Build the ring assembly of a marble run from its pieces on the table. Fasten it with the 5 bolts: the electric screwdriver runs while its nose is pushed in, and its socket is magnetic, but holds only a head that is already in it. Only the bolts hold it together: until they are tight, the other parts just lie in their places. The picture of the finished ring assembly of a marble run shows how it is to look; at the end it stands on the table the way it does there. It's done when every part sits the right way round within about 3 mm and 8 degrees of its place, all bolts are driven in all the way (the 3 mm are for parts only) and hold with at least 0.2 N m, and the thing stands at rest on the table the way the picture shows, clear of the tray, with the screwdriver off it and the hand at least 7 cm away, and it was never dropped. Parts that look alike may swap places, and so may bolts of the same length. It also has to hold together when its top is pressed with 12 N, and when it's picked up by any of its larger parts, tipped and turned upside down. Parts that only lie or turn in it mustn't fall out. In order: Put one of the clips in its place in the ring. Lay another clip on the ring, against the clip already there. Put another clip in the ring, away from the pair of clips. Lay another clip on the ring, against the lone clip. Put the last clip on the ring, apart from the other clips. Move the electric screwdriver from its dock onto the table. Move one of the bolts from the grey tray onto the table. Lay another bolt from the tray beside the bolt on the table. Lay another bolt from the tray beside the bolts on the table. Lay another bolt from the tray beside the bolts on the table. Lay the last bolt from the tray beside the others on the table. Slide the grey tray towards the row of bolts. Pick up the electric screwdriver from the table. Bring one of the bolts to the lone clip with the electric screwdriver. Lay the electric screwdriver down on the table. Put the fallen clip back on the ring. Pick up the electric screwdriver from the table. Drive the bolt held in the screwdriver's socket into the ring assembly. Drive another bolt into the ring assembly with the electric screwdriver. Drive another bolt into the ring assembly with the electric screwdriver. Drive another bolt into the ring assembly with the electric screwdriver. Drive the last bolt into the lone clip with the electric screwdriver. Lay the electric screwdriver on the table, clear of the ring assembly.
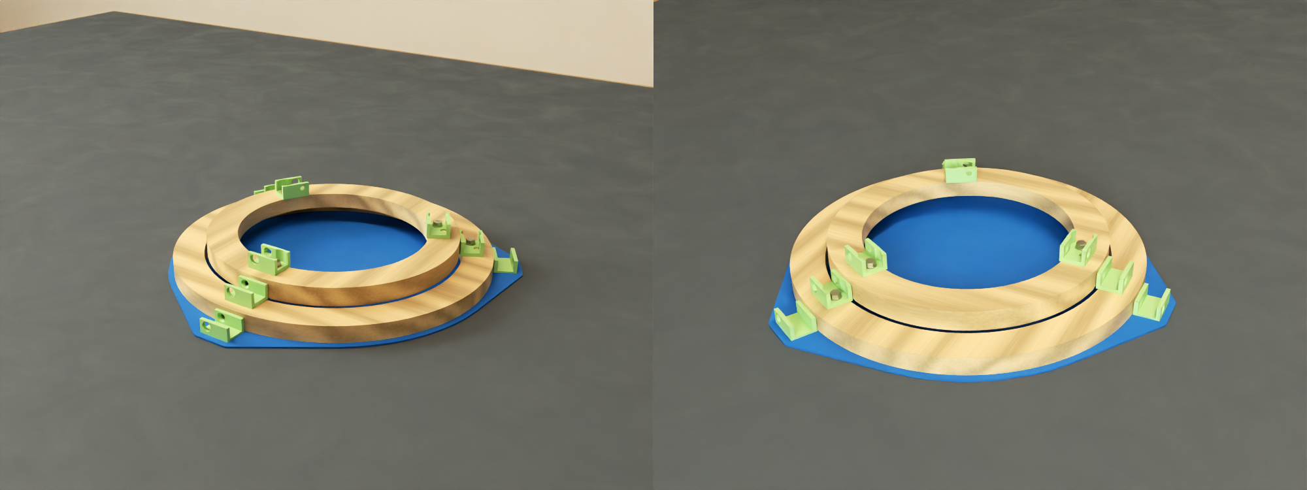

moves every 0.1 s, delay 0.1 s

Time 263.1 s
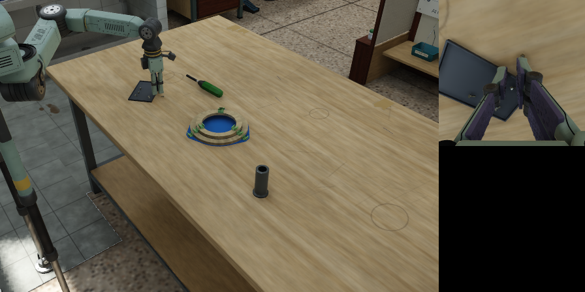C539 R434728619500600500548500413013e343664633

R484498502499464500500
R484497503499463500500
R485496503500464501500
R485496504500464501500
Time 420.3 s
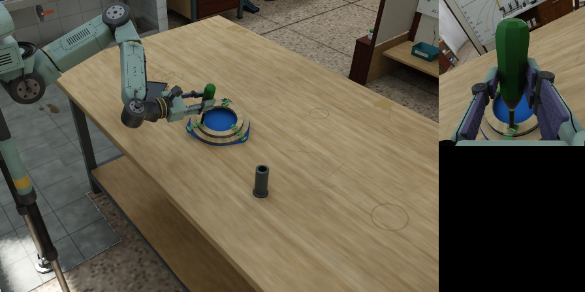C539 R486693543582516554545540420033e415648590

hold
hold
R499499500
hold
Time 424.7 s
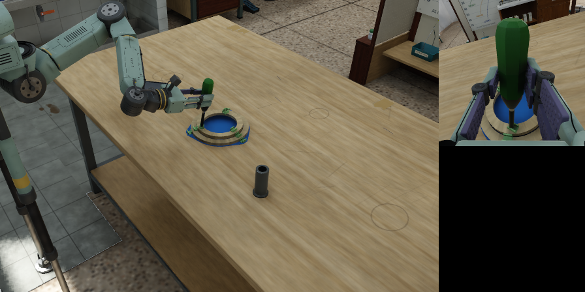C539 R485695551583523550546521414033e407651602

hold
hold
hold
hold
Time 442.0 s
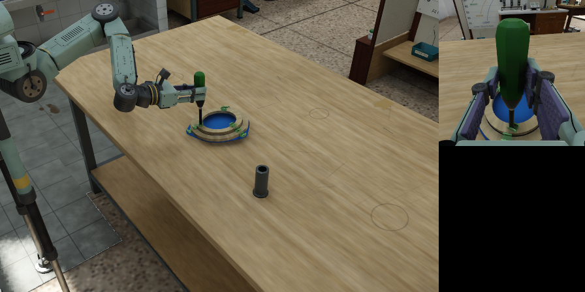C539 R479694558586519548548502412033e400655610

hold
hold
hold
hold
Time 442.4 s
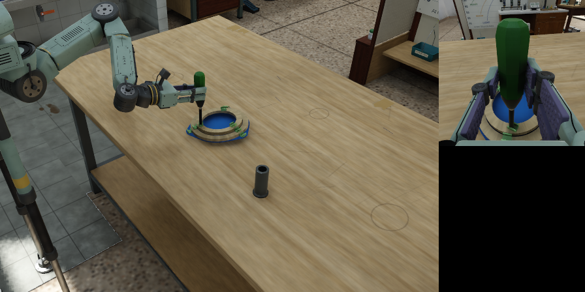C539 R479694558586519548548502412033e400655610

hold
hold
hold
hold
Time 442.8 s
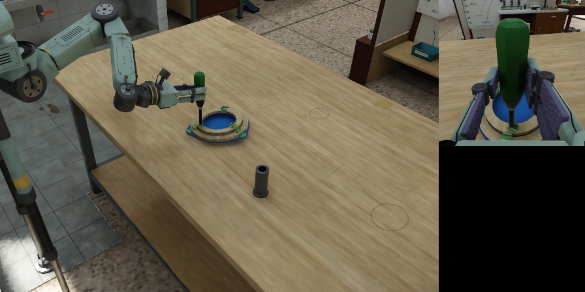C539 R479694558586519547548502412033e400655610

hold
hold
hold
hold
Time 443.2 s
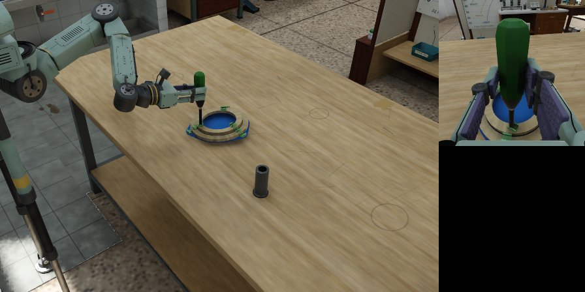C539 R479694558586519548548502412033e400655610

hold
hold
hold
hold
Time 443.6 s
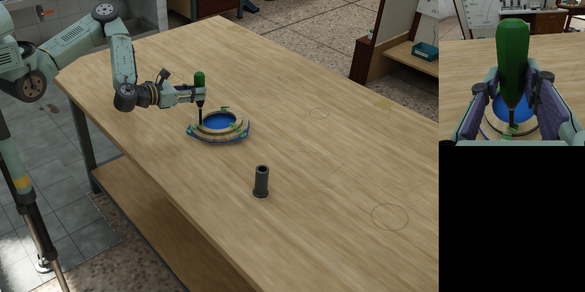C539 R479694558586519548548502412033e400655610

hold
hold
hold
hold
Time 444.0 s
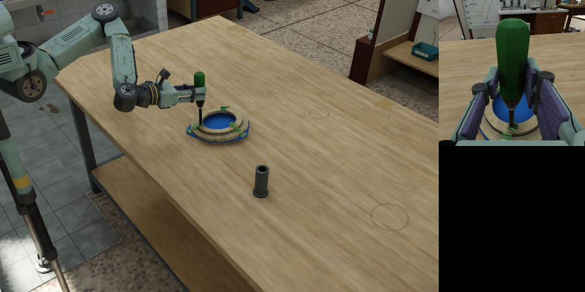C539 R479694558586519547548502412033e400655610

hold
hold
hold
hold
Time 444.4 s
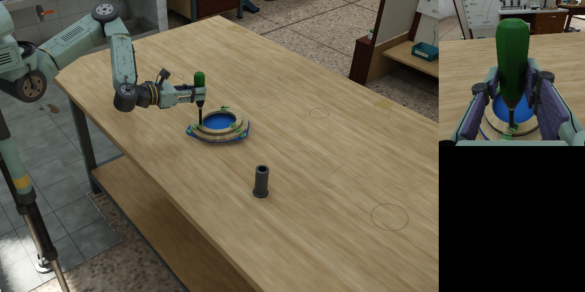C539 R479694558586519548548502412033e400655610

hold
hold
hold
hold
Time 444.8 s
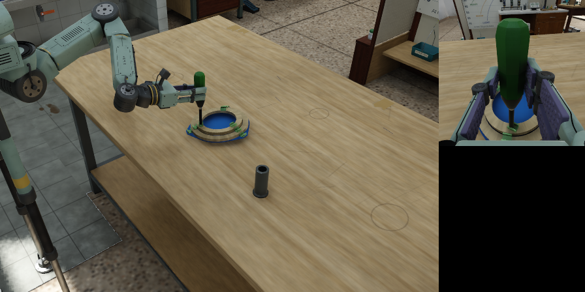C539 R479694558586518548548502412033e400655610

R501502500
R501501499498500500500
R502501497499500501500
R503502496500500502500
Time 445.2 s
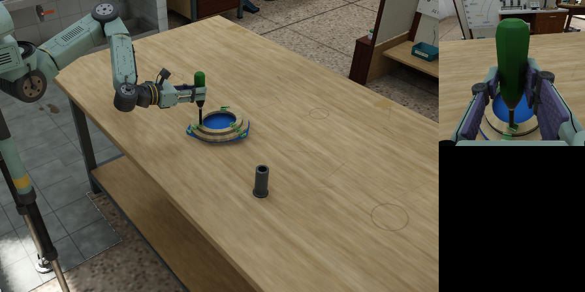C539 R480694557586519548548503412033e401655610

R504503495501500502500
R504503495502500503500e505497493
R505503495502500503500
R505502495502500503500
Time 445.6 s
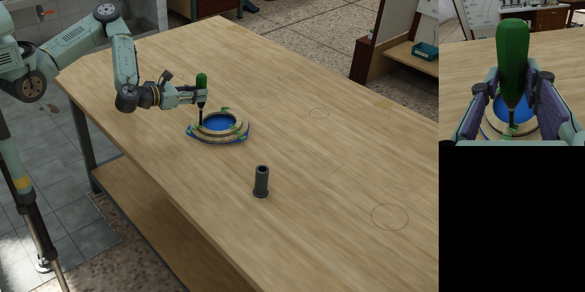C539 R481694555585521549548509413033e403653607

R504501495502500502500
R504501496502500502500
R503500497502500501500
R502500498
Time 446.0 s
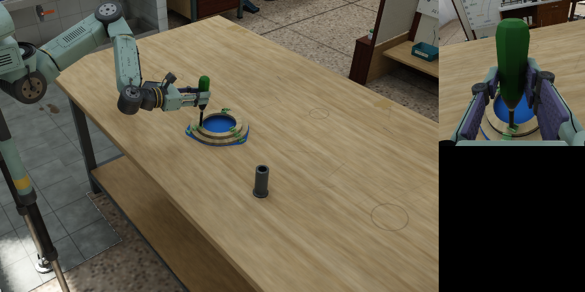C539 R483695554584522550548515413033e405652604

hold
hold
hold
hold
hold
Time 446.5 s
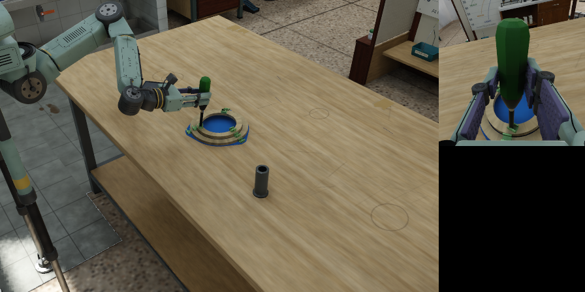C539 R483695553584522550547516413033e406652604

hold
hold
hold
hold
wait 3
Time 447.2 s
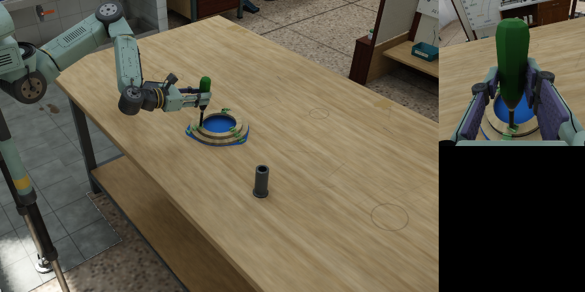C539 R483695553584523550547516413033e406652604

hold
hold
hold
hold
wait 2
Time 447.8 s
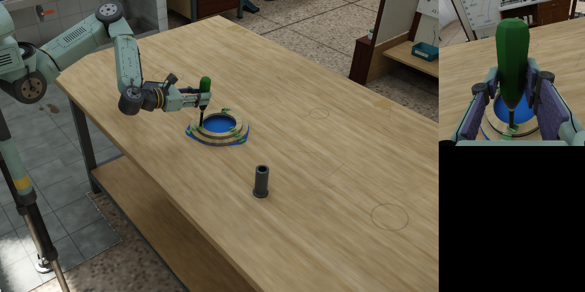C539 R483695553584522550547516413033e406652604

hold
hold
hold
hold
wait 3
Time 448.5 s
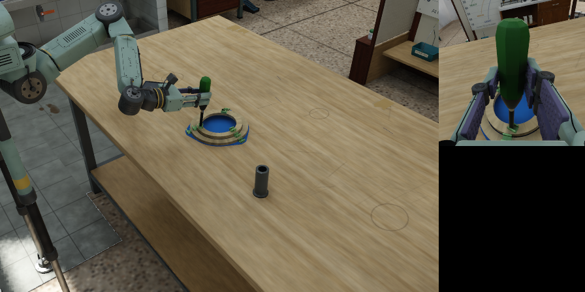C539 R483695553584522550547516413033e406652604

hold
hold
hold
hold
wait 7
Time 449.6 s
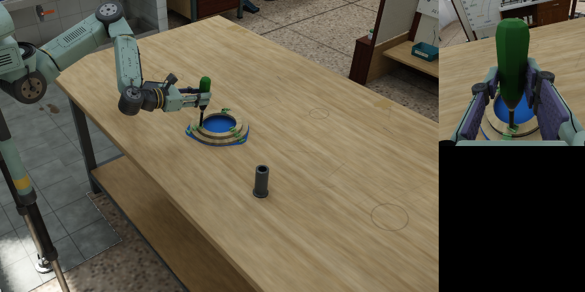C539 R483695553584522550547516413033e406652604

hold
hold
hold
hold
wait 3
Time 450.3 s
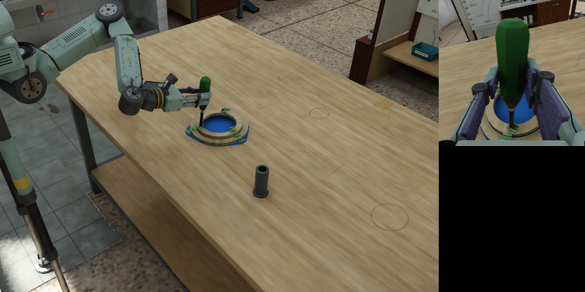C539 R483695553584522550547516413033e406652604

hold
hold
hold
hold
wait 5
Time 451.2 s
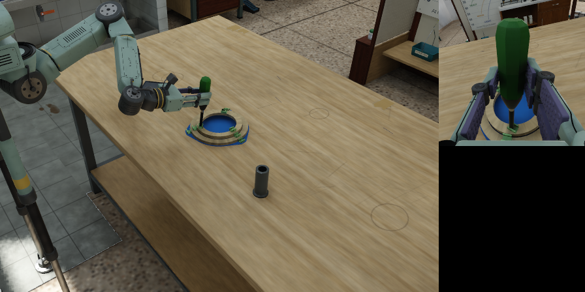C539 R483695553584522550547516413033e406652604

hold
hold
hold
hold
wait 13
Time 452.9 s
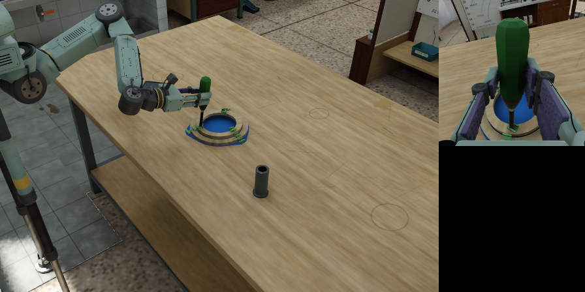C539 R483695553584522550547516413033e406652604

hold
hold
hold
hold
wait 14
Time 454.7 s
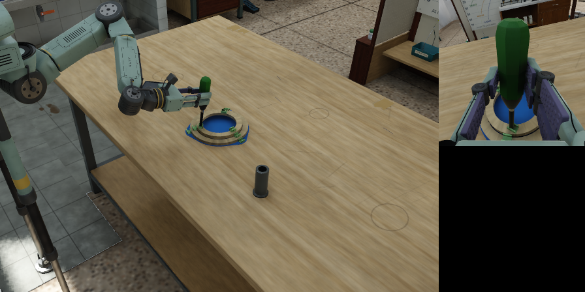C539 R483695553584522550547516413033e406652604

hold
hold
hold
hold
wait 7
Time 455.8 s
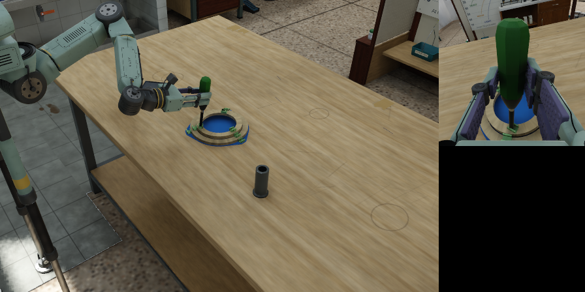C539 R483695553584522550547516413033e406652604

hold
hold
hold
hold
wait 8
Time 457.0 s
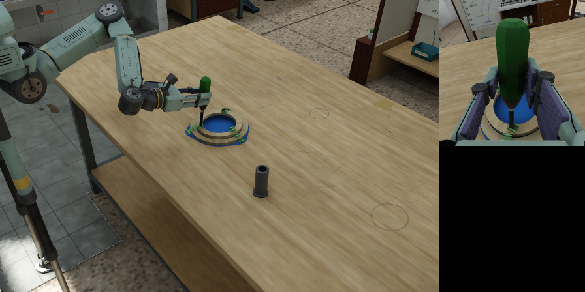C539 R483695553584522550547516413033e406652604

hold
hold
hold
hold
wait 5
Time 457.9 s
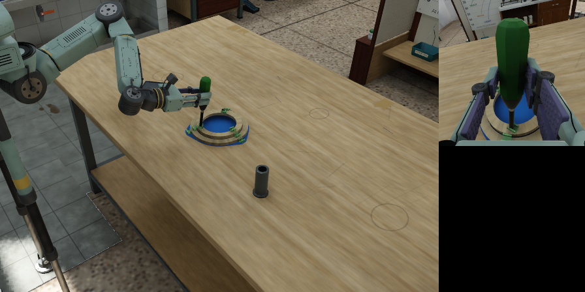C539 R483695553584522550547516413033e406652604

hold
hold
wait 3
R500500500499498499500e504497496
R501500499500495499500e509494489
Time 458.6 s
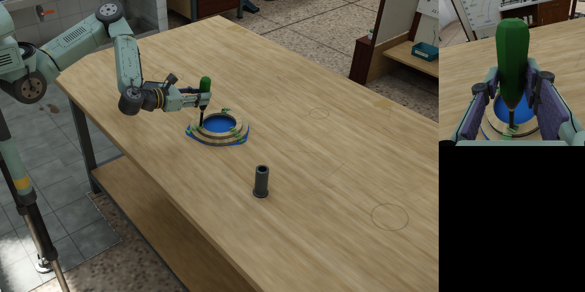C539 R483695553583522551548516414033e406652603

R501500499500492498500e512494484
R501500500500491498500e512495482
R501500500500491498500e512495483
R500500499500492498500e512496483
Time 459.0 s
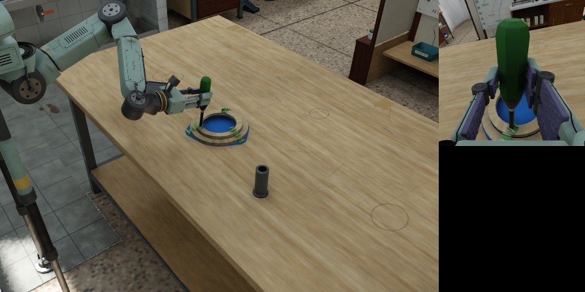C539 R483695553577520560558517420033e411649596

R500500499500492498500e511497483
R500500499500492498500e510497483
R500500499500494498500
hold
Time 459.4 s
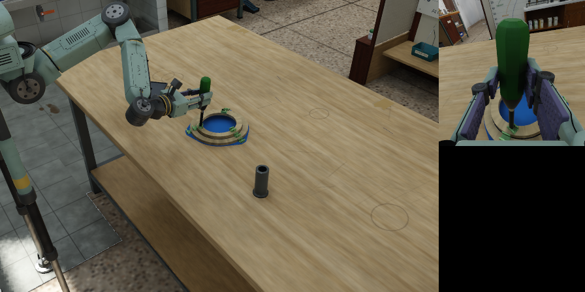C539 R483695553570518569566517427033e415648589

R500500500
hold
hold
hold
hold
